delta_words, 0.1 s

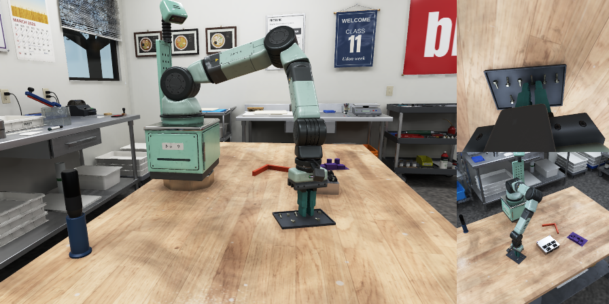R 211 350 789, 0 100 0, 97 0 23, 12. Camera 372, 0 22 98, 100 2 0

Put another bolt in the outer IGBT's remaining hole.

R right 1 down 4 tipaway 0
